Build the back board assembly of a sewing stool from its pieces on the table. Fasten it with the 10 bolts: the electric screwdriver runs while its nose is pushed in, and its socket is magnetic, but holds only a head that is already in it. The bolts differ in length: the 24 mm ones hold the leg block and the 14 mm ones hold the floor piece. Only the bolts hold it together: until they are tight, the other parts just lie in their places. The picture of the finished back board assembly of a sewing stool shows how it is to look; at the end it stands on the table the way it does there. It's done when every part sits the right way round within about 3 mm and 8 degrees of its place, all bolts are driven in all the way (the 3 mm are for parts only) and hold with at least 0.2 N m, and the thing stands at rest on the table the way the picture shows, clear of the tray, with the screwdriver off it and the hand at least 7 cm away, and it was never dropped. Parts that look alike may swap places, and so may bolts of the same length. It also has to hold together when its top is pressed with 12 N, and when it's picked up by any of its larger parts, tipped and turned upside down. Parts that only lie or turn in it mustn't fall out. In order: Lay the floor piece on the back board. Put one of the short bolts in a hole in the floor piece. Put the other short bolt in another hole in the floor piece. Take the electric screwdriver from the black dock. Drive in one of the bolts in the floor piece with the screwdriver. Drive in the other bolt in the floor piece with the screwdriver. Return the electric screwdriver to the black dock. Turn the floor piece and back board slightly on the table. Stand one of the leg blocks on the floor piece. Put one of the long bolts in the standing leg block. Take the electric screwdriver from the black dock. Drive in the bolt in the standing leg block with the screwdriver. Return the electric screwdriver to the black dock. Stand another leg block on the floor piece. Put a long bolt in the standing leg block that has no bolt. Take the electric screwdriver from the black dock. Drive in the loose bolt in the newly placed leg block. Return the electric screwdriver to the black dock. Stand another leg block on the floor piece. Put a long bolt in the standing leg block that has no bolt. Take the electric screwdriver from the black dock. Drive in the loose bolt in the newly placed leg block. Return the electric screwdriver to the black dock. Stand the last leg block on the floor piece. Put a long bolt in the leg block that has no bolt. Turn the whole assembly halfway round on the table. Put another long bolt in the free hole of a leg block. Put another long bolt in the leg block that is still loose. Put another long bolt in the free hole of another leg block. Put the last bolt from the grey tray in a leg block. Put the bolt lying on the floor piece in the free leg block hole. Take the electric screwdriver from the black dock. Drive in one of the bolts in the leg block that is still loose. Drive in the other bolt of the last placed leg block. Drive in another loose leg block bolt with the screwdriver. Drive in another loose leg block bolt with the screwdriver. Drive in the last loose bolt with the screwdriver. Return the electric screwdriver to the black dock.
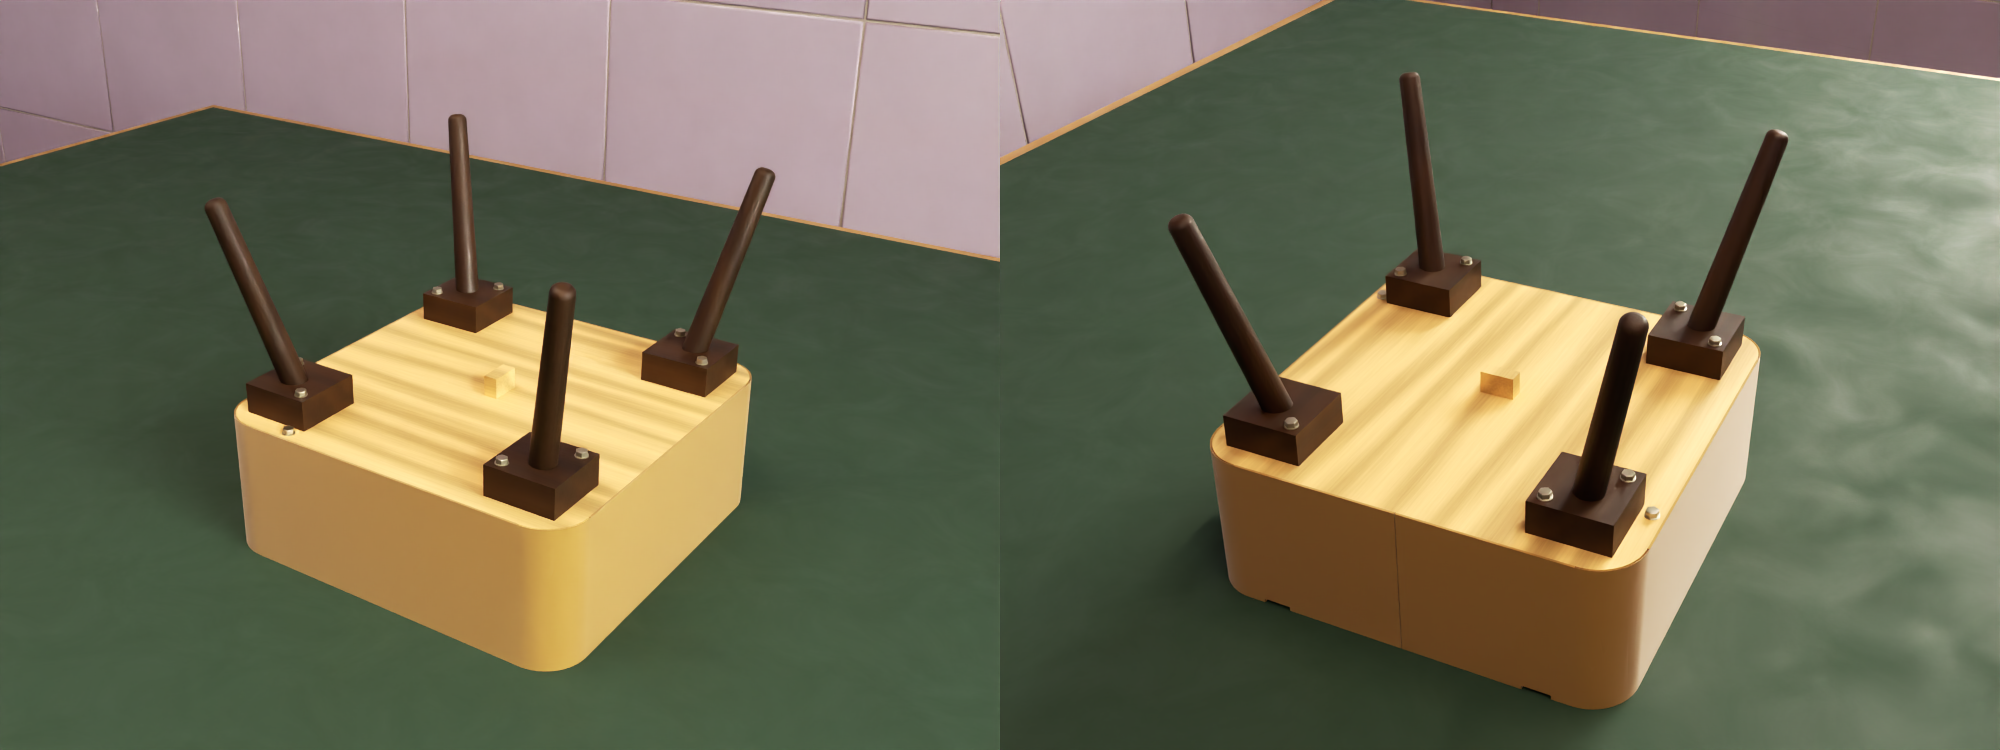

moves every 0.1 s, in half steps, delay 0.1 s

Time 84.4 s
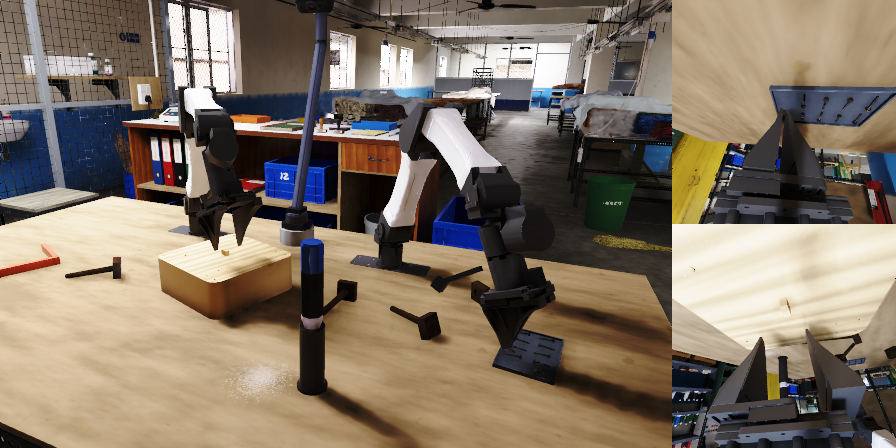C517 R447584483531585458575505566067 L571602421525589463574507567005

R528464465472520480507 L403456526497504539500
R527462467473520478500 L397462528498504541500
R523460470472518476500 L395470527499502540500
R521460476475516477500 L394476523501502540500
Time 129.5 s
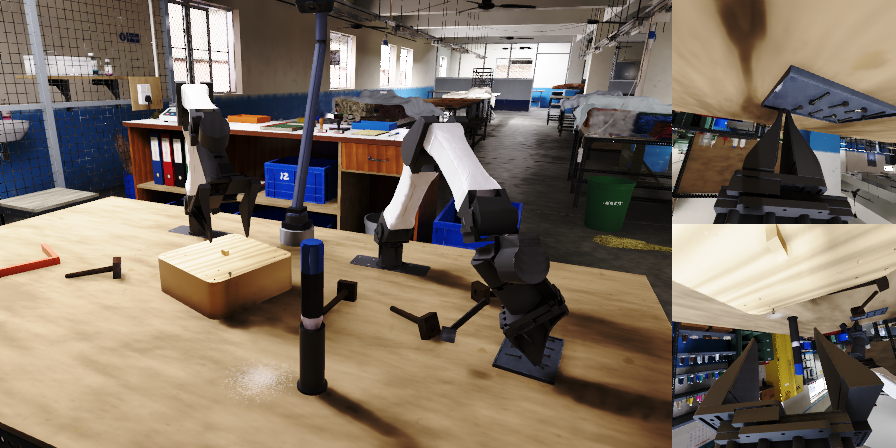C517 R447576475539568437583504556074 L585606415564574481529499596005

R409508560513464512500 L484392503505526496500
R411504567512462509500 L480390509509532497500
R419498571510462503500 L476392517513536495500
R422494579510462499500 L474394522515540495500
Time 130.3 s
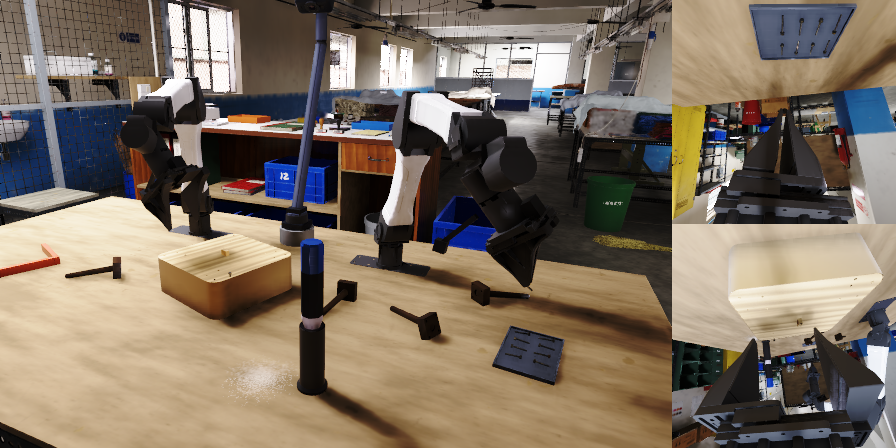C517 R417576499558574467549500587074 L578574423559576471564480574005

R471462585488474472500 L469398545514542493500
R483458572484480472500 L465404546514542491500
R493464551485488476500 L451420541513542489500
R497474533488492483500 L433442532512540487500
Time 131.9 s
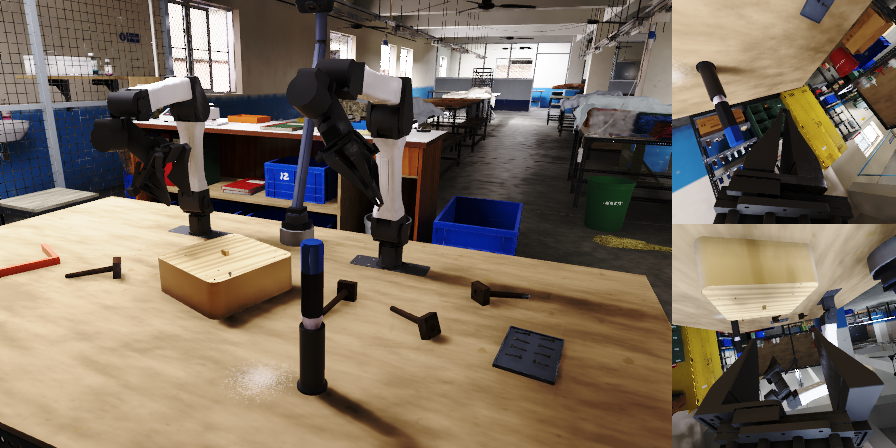C517 R410568516578557472532502595074 L517549441536567435580442484005

L421486558495540480500
L425488558495540480500
L428488561493540481500
L432486565491540482500
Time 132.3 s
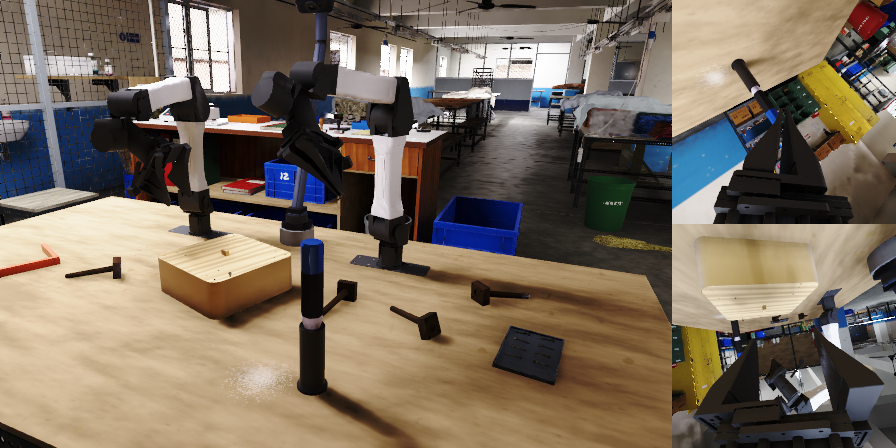C517 R410568516578557472532502595074 L501548451525562426566433466005

L437486567490540482500
L442488569490540482500
L448488569488540485500
L452488568488538485500
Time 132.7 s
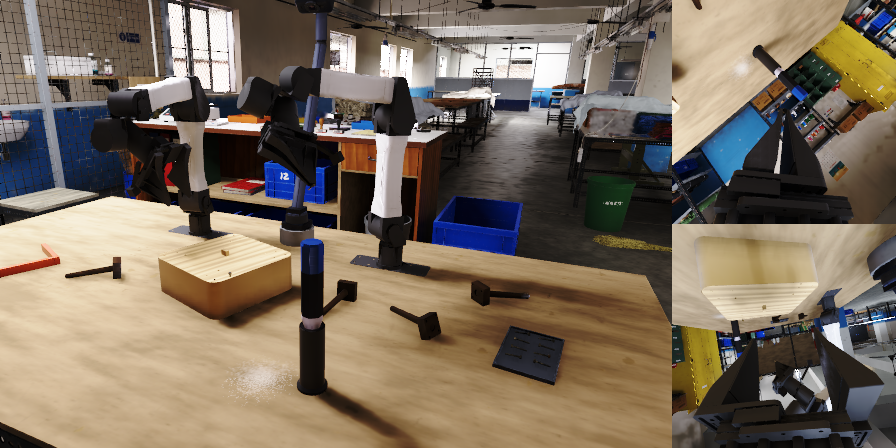C517 R410568516578557472532502595074 L488546464510556418548425454005

L456488568487538488500
L456488573486538486500
L462488577485540486500
L466486578485540486500
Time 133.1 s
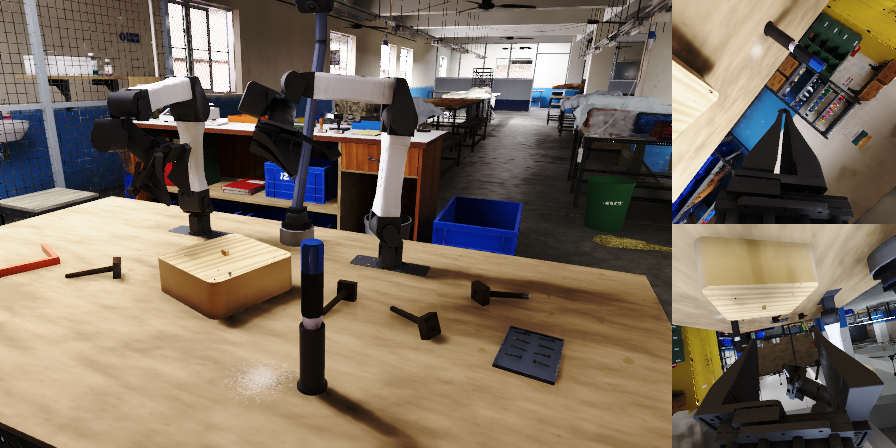C517 R410568516578557472532502595074 L477545479491550414528418450005

L474486577483540489500
L477484578484540491500
L481486579481540490500
L485486577481538490500
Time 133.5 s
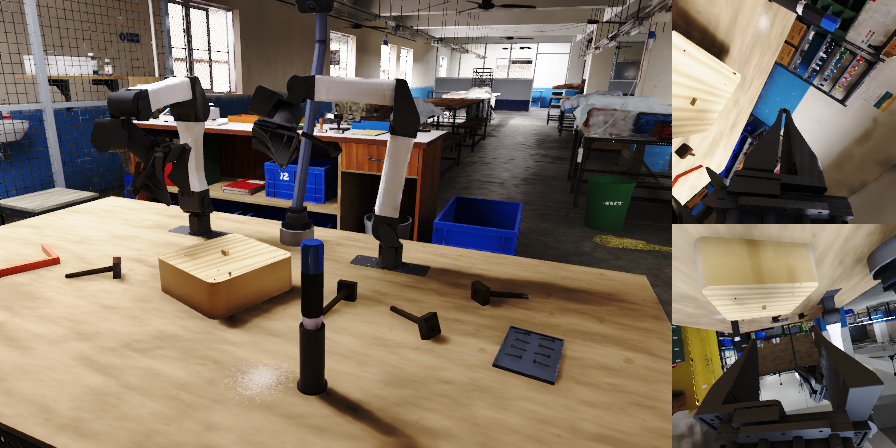C517 R410568516578557472532502595074 L472543492473544414512413452005

L484492569485536486500
L478496563488534479500
L469504549492528471500
L460512537493524462500
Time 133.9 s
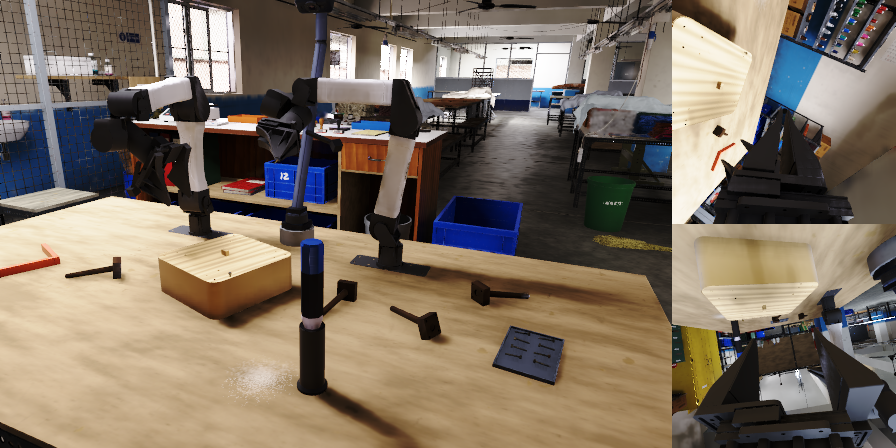C517 R410568516578557472532502595074 L468542505458541419493410458005

L453518529495520462500
L452522527497520461500
L451526528499518462500
L449530529499520460500
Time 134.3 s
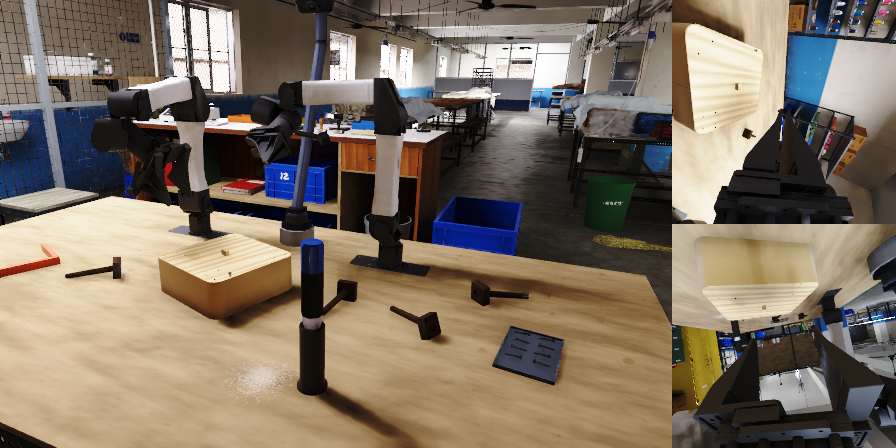C517 R410568516578557472532502595074 L459546510460550423464414464005

L447534531500520458500
L451538530500520458500
L451540530500520458500
L452544527500522458500
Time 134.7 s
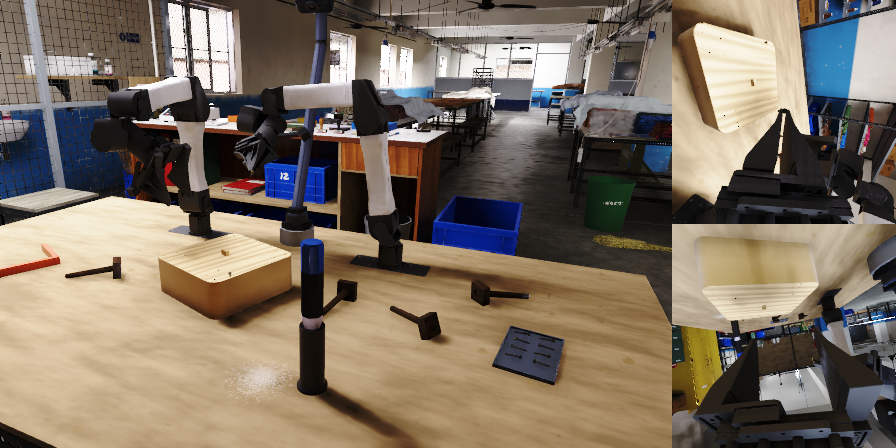C517 R410568516578557472532502595074 L451553515465559427439427470005

L454548527502522459500
L455552529502522459500
L455554529502522459500
L456556526502520459500
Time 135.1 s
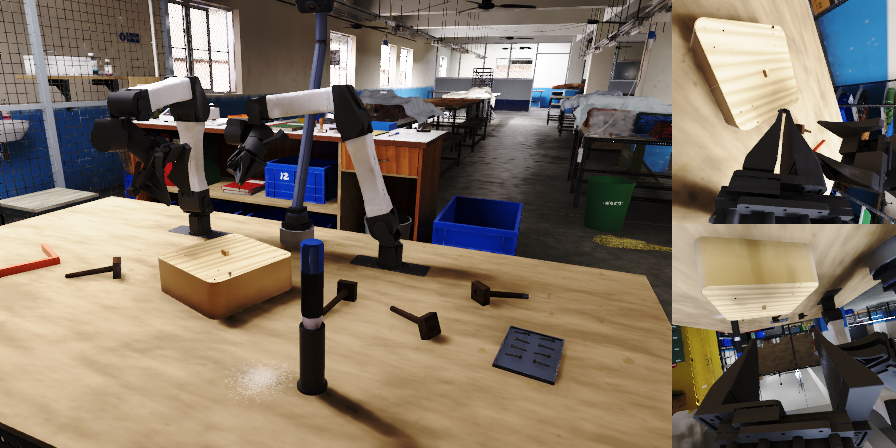C517 R410568516578557472532502595074 L442562519472567431419445480005

L458560525502520459500
L461564527504522458500
L465566527505522460500
L468568528505522460500
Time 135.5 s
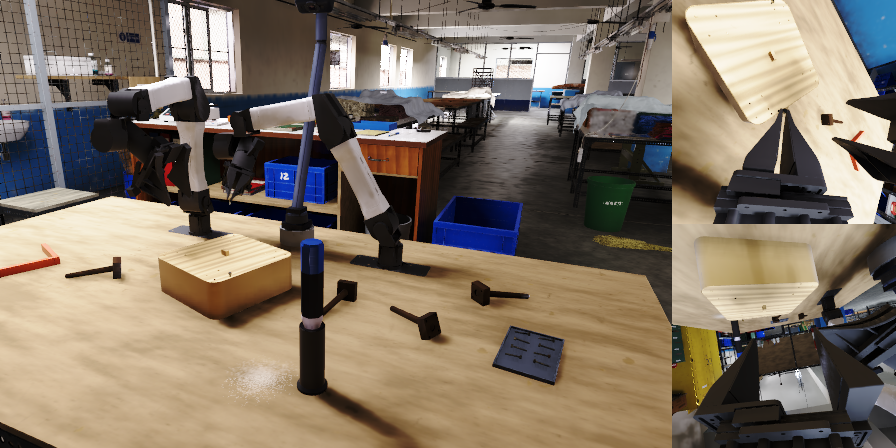C517 R410568516578557472532502595074 L436571523480573435407465489005

L470566517505516466500
L475560507506510475500
L484544497505508483500
L495530487
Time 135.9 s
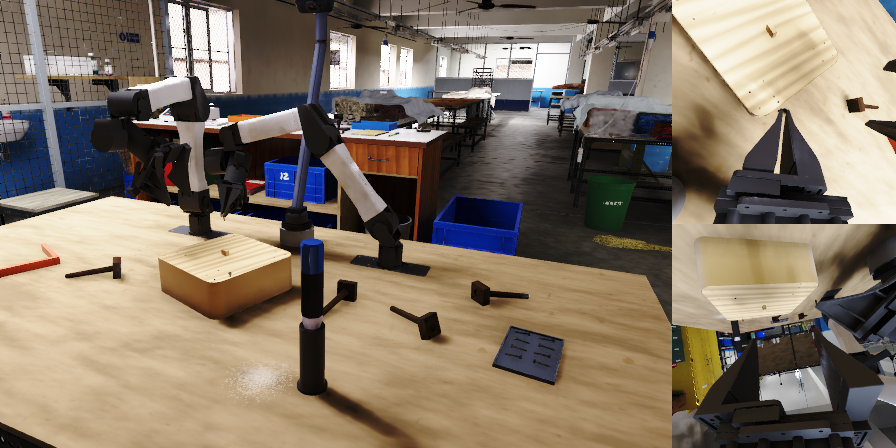C517 R410568516578557472532502595074 L431582526488578439401483498005

L500524481
L503524478499500496500
L502514482
L502508487
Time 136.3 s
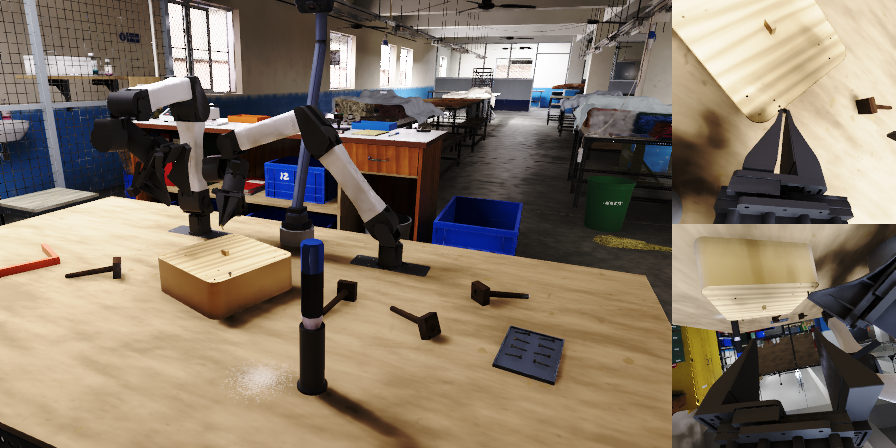C517 R410568516578557472532502595074 L431586523489578439401485498005

L503502490
L502496493
hold
hold
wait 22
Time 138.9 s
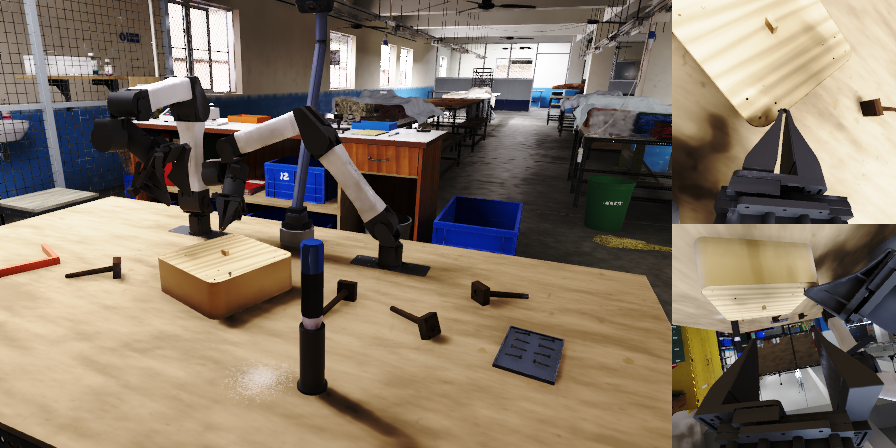C517 R410568516578557472532502595074 L431588522490578439401486498005

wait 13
L501490496499500504500
L501490496498500507500
L501490497500500511500
L499490496498500513500
L499490496499500515500
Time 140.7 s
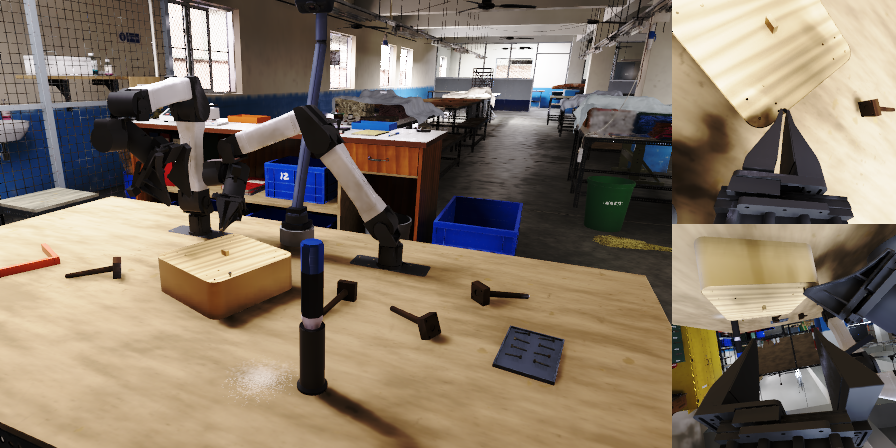C517 R410568516578557472532502595074 L431588522487578439402482499005

L499490498499500515500
L501490497499500515500
L501490497500500517500
L501490497500500517500
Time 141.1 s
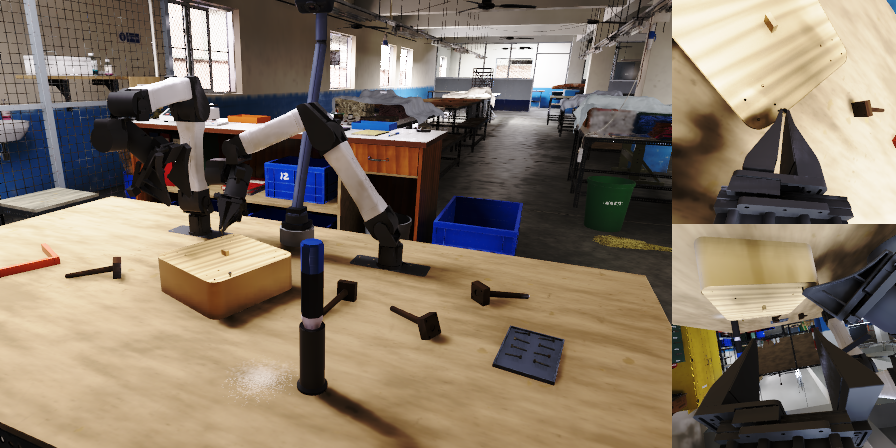C517 R410568516578557472532502595074 L431588522482577439403476499005

L500488500499500515500
L500488500498500511500
hold
hold
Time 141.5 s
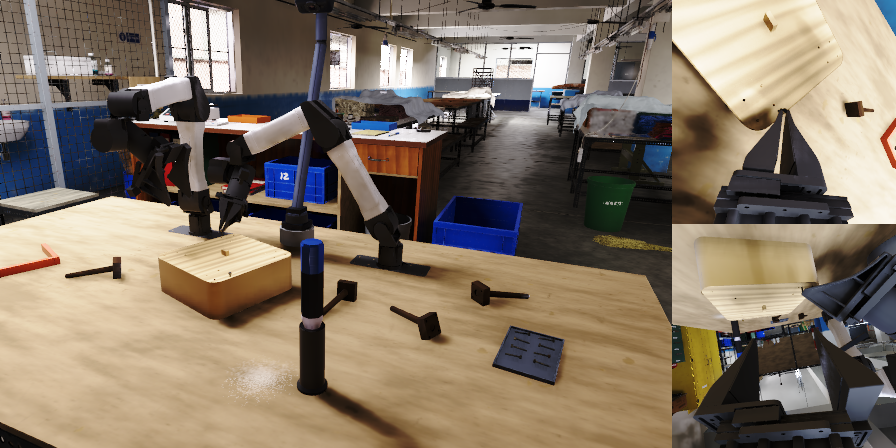C517 R410568516578557472532502595074 L431588522477576439405470499005

hold
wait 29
L501488504499500509500
L501488504500500511500
L499488503499500515500
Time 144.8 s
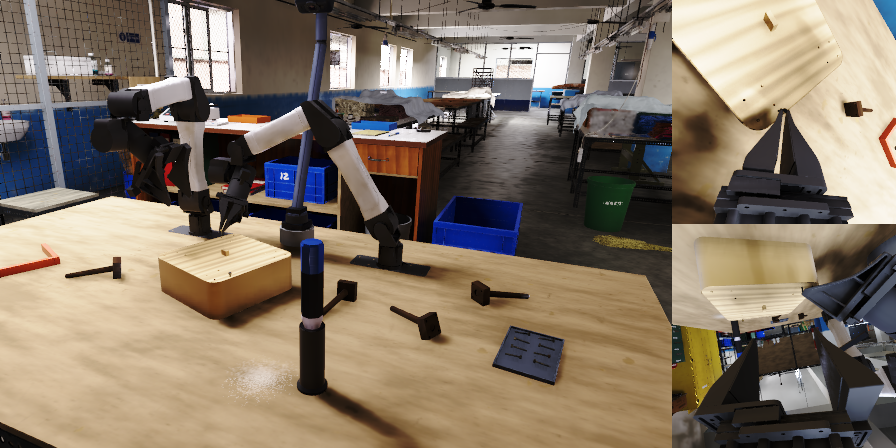C517 R410568516578557472532502595074 L431588522476576439405469499005

L498488501500500517500
L501488502500500517500
L501488502500500517500
L501488502500500517500
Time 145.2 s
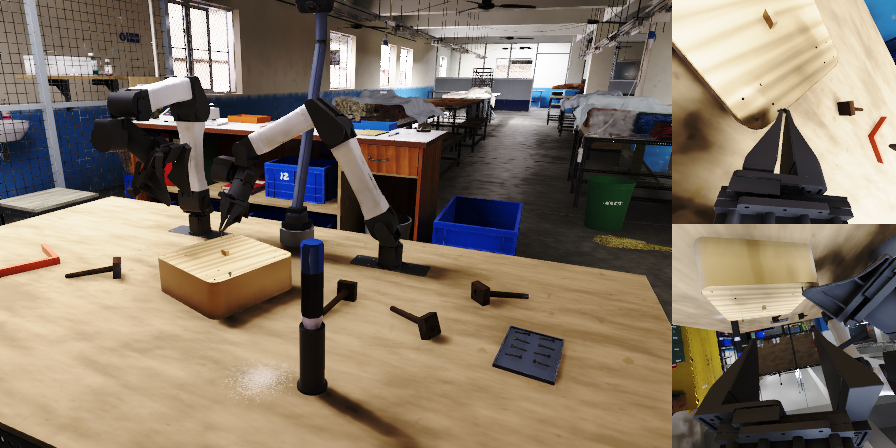C517 R410568516578557472532502595074 L431588522469574440408460499005

L500488500500500517500
L500488500501500515500
L500490500500500511500
hold
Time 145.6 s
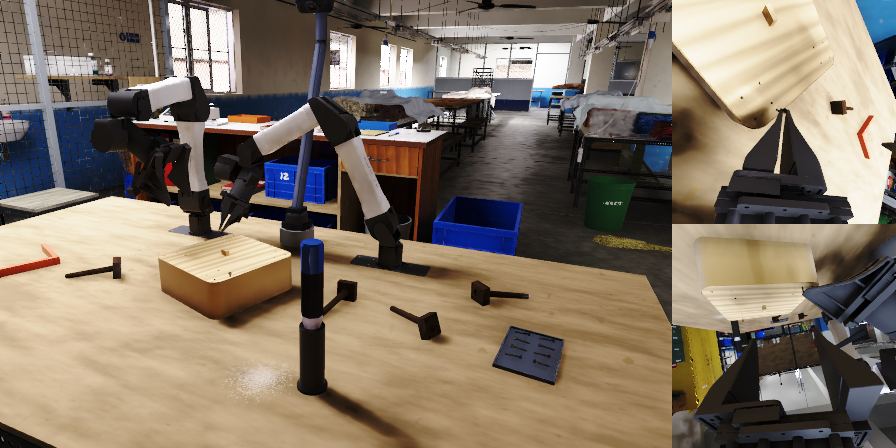C517 R410568516578557472532502595074 L431588522464572440411454498005

L503490501
hold
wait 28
L503494497
L503502490498498501500
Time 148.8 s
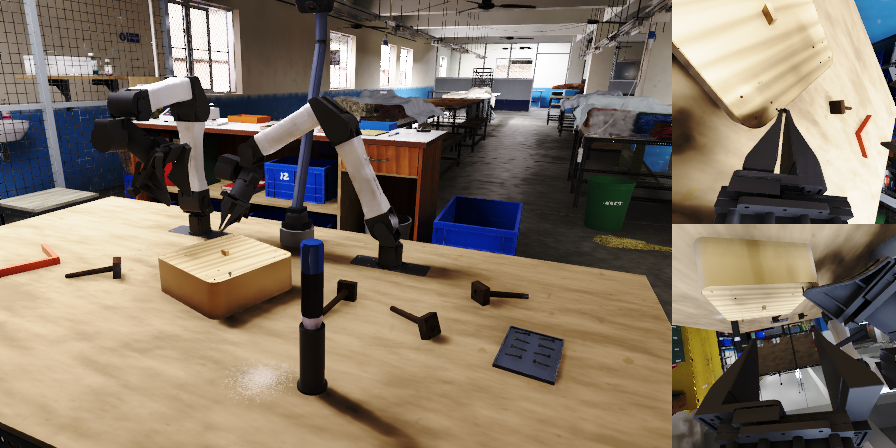C517 R410568516578557472532502595074 L431588522464572440411454498005

L504508488497498499500
L502508489497498497500
L502508489
L500510489
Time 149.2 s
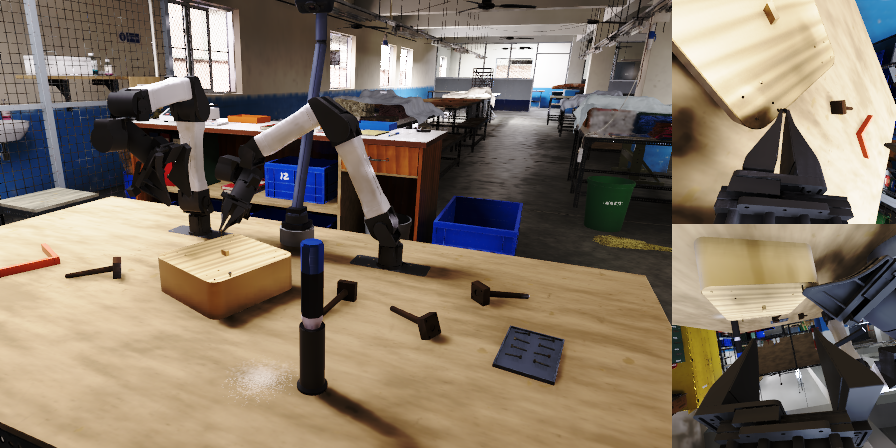C517 R410568516578557472532502595074 L431589521465572440411454498005

L502512493
L502514495
L503516497
hold
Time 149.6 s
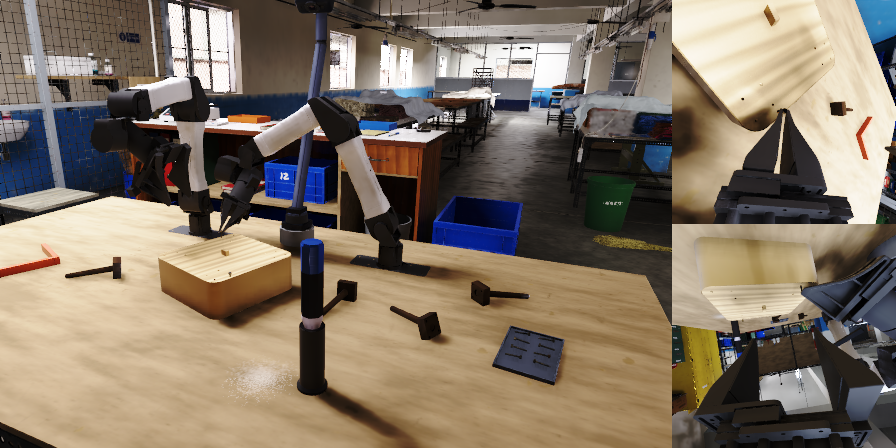C517 R410568516578557472532502595074 L431589521465572440411454497005

L502514495
hold
hold
hold
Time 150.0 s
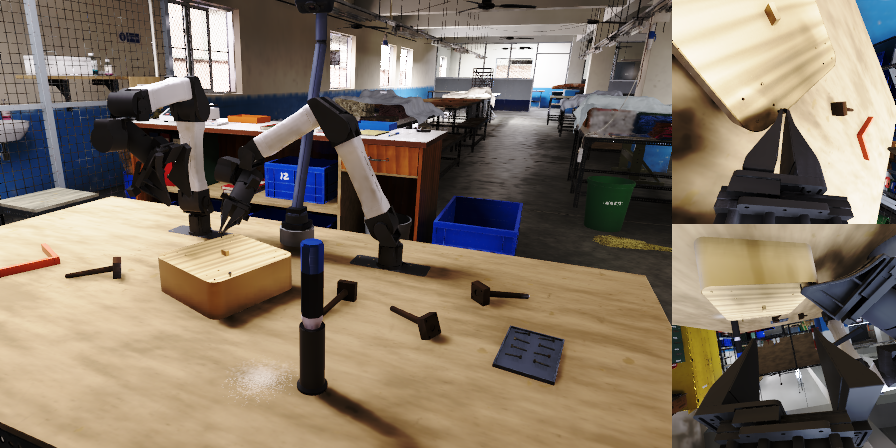C517 R410568516578557472532502595074 L431590521465572440411454497005

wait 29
L502512499499500496500
L501510504501500497500
L499510504
L498510507501500497500
L499510509
hold
L497510510502502499500
hold
L498508507
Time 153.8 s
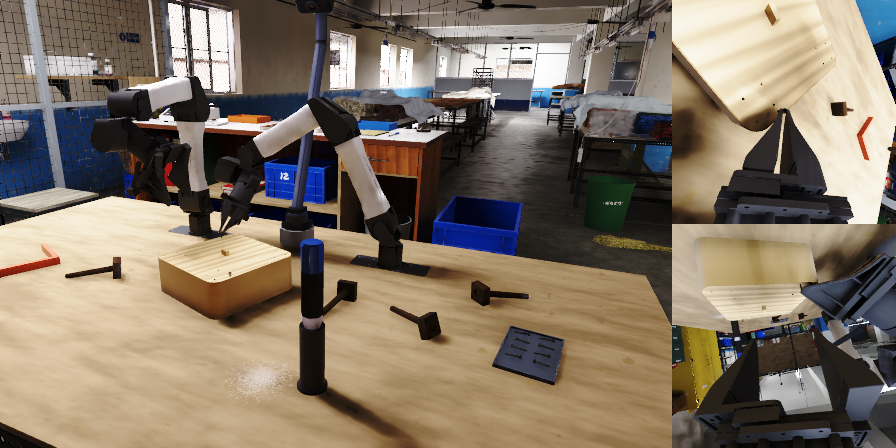C517 R410568516578557472532502595074 L431590522464572440411454498005

L504506501501500497500
L506504498
L506504498
L506502498502500499500
hold
L506502498
hold
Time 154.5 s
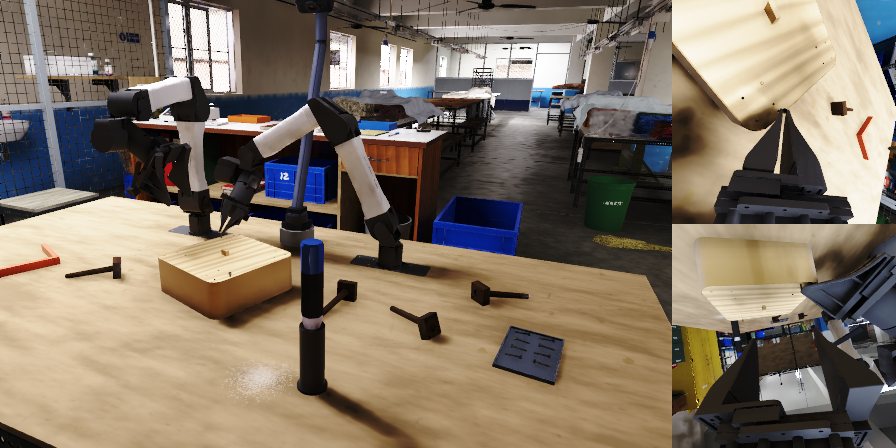C517 R410568516578557472532502595074 L431590521464572440412454497005

hold
hold
hold
hold
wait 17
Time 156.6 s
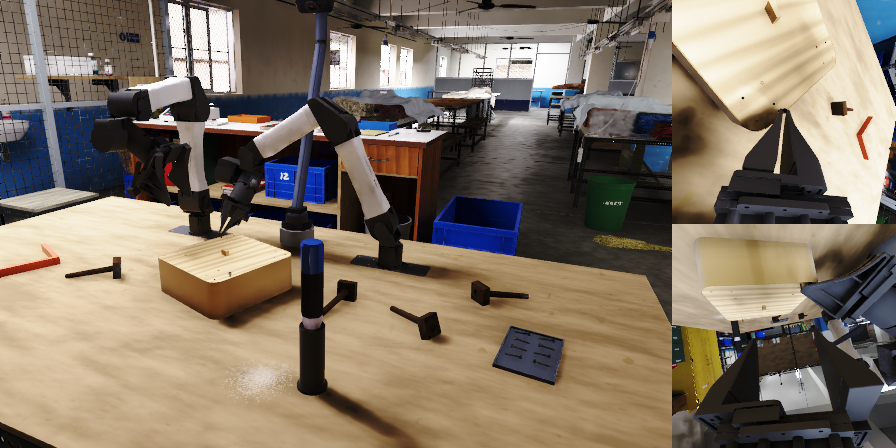C517 R410568516578557472532502595074 L431590521464571440412453497005

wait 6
L506498498
L505494496500500500500
L503492497
L503492497
L503490497498500501514
L503490497498500501506
hold
L507494495
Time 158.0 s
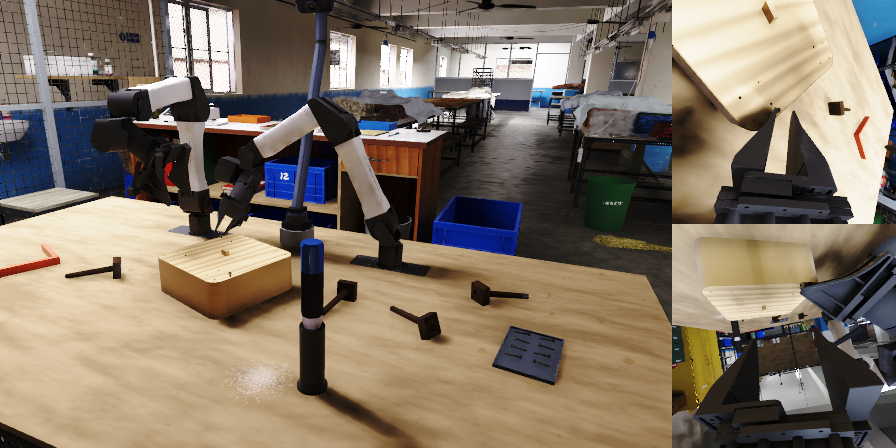C517 R410568516578557472532502595074 L430589521463570439412452498012

hold
L505492496
hold
hold
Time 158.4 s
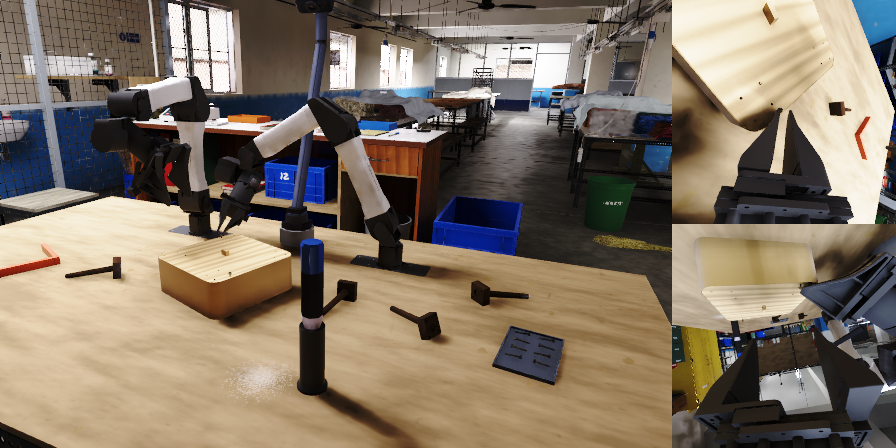C517 R410568516578557472532502595074 L430589521464571439412453498011

L503492497
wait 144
L502494499
L501496504
L499496509500500500500
L498490513498500501500
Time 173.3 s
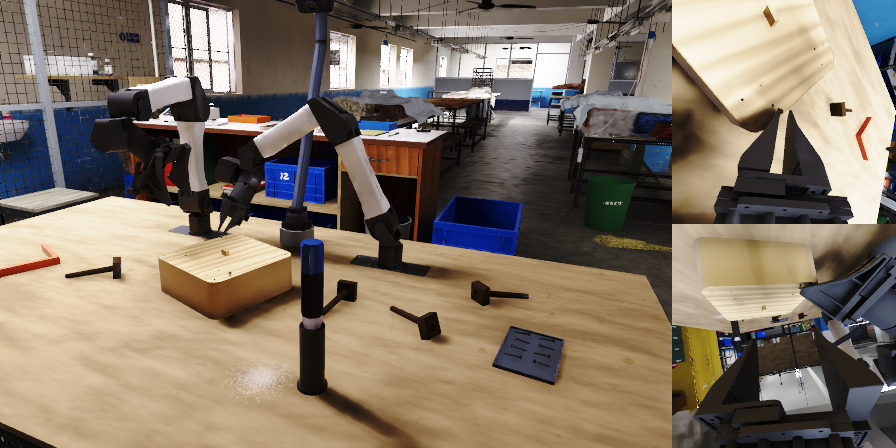C517 R410568516578556472532502595074 L431589521464571439412453498011

L498478520498500501505
L499462522499500503500
L502446518502498506510
L511434502504496505500
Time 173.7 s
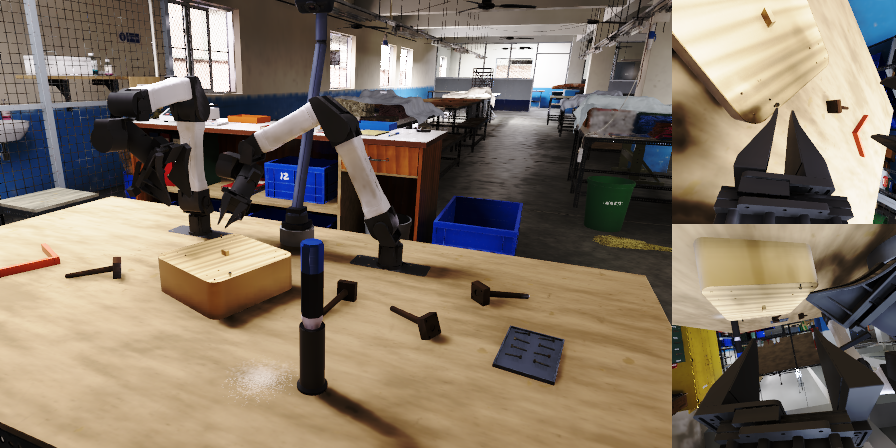C517 R410568516578556472532502595074 L431584524464571439412453498026

L521418486506494506520
L531400479508492510500
L539390471510490511513
L549390464510488511500
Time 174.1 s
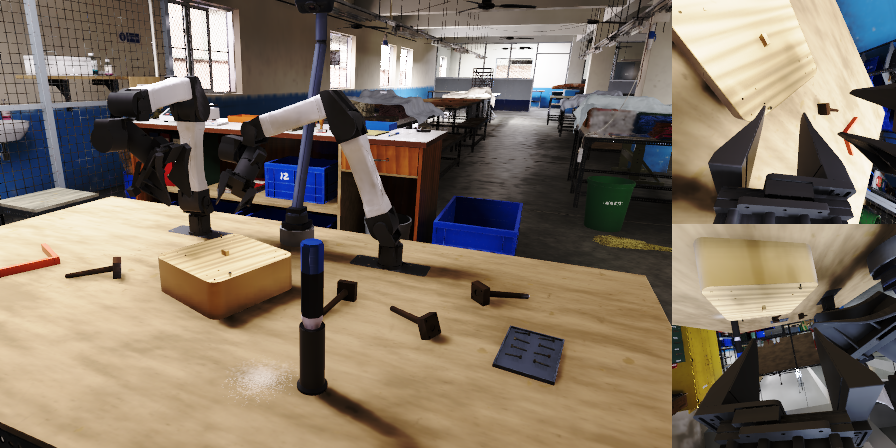C517 R410568516578556472532502595074 L435572522465571439412452494057

L554398462510488509503
L556410461510488509500
L552424462510488509500
L544444457513482512500
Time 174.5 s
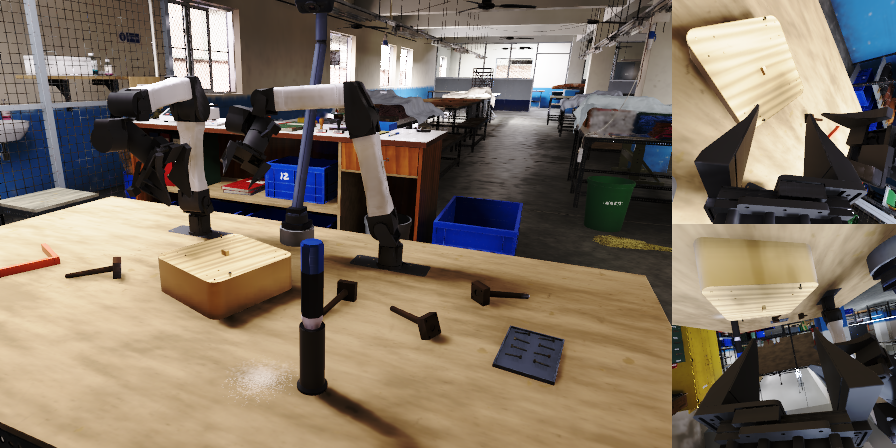C517 R410568516578556472532502595074 L445554514466573440416449485062

L536460451516478516500
L521476452517476517500
L511486460514480516500
L503492467514482516500
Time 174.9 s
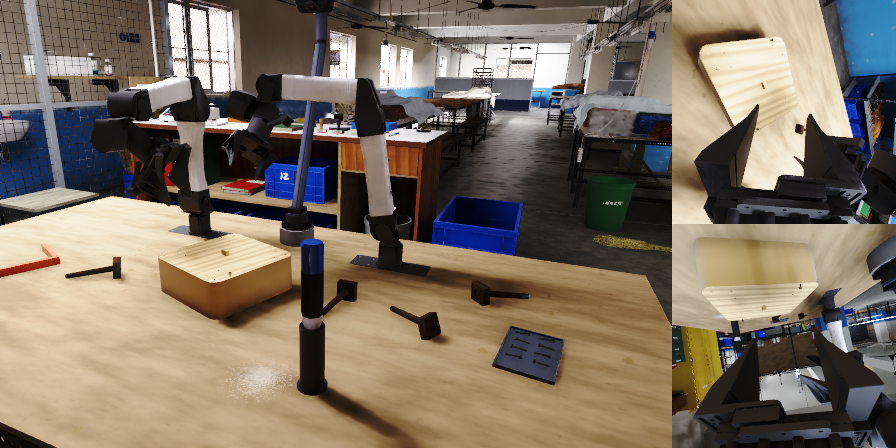C517 R410568516578556472532502595074 L449550506469575442422445471062

L503490467513482519500
L504488456517476524500
L508488444518470527500
L510490437519468529500
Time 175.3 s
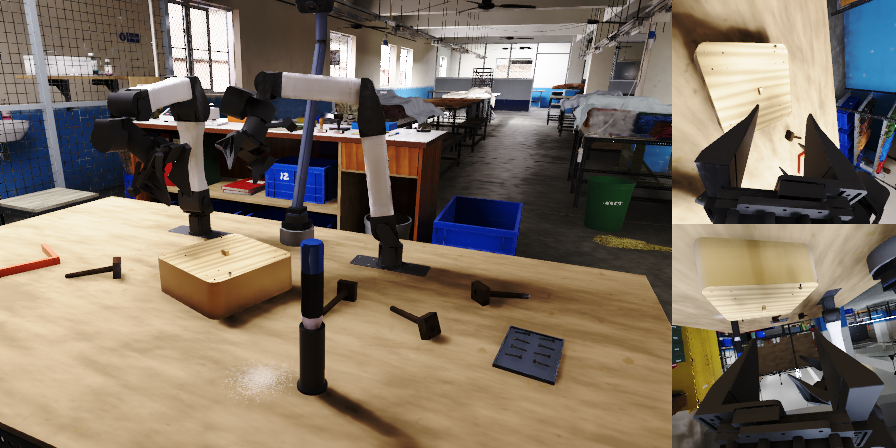C517 R410568516578556472532502595074 L450551499470577444431442457062

L511488437519468529500
L511488437519468529500
L514488438516468528500
L517486435515468531500
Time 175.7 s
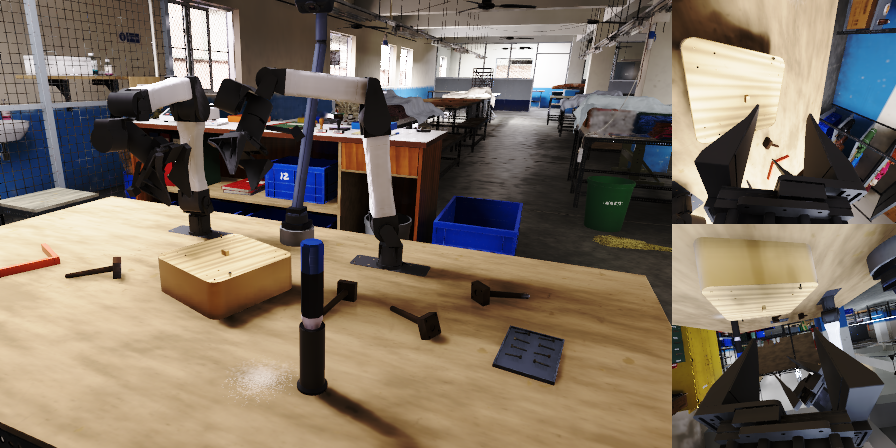C517 R410568516578556472532502595074 L453551487470579446451439438062

L519484434514468533500
L522482431514468533500
L525482432514468533500
L527482433511466532500
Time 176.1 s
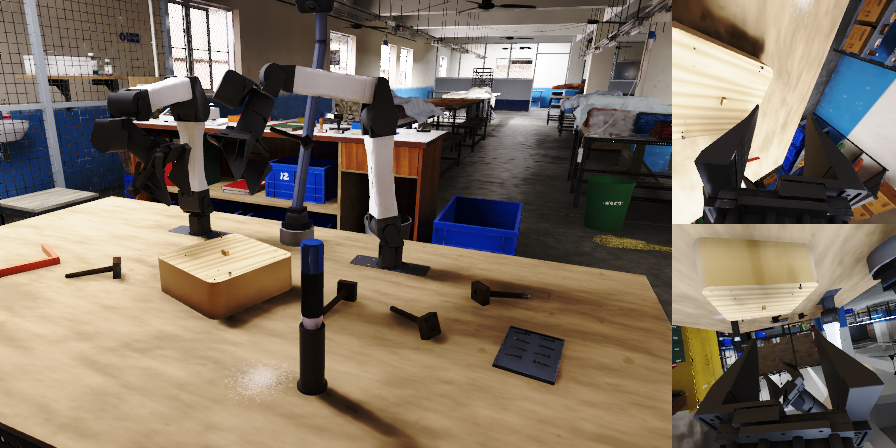C517 R410568516578556472532502595074 L457551473468578447478439424062

L529478432510466535500
L531474432508468533500
L534470433506470534500
L536468434504470535500
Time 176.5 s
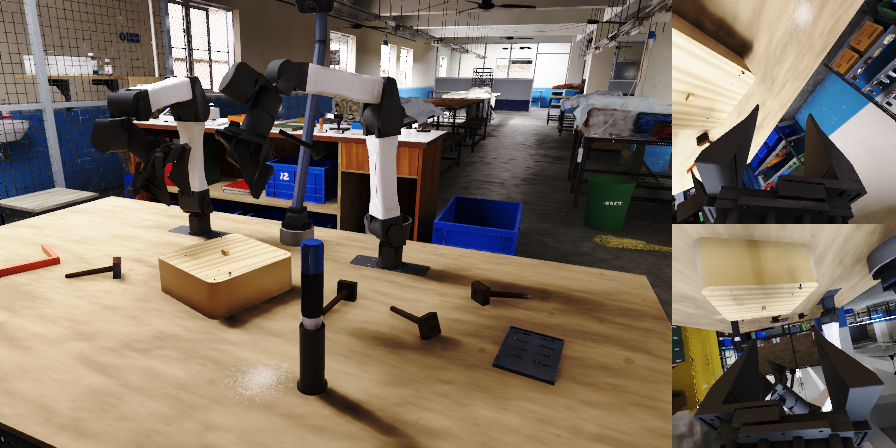C517 R410568516578556472532502595074 L463550460466576445505443418062

L542466432504470537500
L544474433504468535500
L545484435503468533500
L540494439501468534500
